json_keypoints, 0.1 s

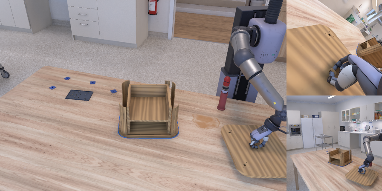R 573 -224 48, 0 11 -99, -2 -99 -11, 0, tips 15 31 92, 16 46 91, 5 38 53, -9 36 47. Base. Camera 1371 -843 912, -82 10 -56, 11 99 1
{"arm": {"points": [572.3, -237.9, 167.6, 572.9, -214.4, 49.5, 572.4, -234.3, 47.2], "thumb": [14.8, 31.4, 91.6], "index": [15.7, 45.9, 90.8], "middle": [5.3, 37.7, 52.6], "ring": [-8.6, 36.3, 46.6]}, "base": [0.0, 0.0, 0.000]}

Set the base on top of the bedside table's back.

{"arm": {"points": [571.8, -240.1, 174.7, 572.4, -214.1, 57.1, 572.0, -233.9, 54.4], "thumb": [17.7, 51.3, 76.6], "index": [19.7, 31.2, 79.7], "middle": [5.3, 37.7, 52.5], "ring": [-8.5, 35.7, 47.1]}}
